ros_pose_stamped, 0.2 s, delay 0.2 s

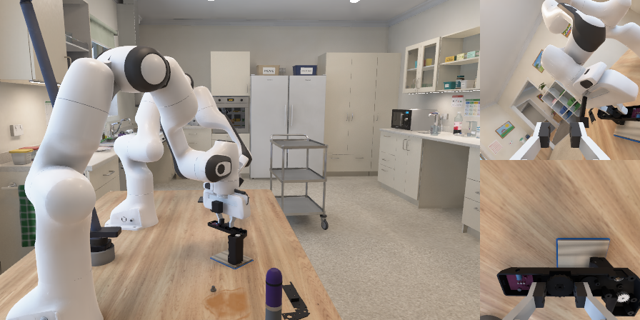R 430 34 114, -1 0 -100, 69 -72 -1, 33. L 455 226 243, 0 -94 34, -59 -27 -76, 22. Camera 425 -1118 524, 5 99 -16, 100 -5 0
right_pose: {position: {x: 0.4297, y: 0.0340, z: 0.1137}, orientation: {x: -0.928, y: -0.372, z: 0.004, w: 0.004}}
right_gripper: {position: 0.0326}
left_pose: {position: {x: 0.4553, y: 0.2259, z: 0.2426}, orientation: {x: 0.178, y: -0.546, z: 0.778, w: 0.256}}
left_gripper: {position: 0.0222}

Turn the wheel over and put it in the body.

right_pose: {position: {x: 0.4297, y: 0.0342, z: 0.1105}, orientation: {x: -0.928, y: -0.371, z: 0.004, w: 0.003}}
right_gripper: {position: 0.0248}
left_pose: {position: {x: 0.4553, y: 0.2258, z: 0.2426}, orientation: {x: 0.178, y: -0.546, z: 0.778, w: 0.256}}
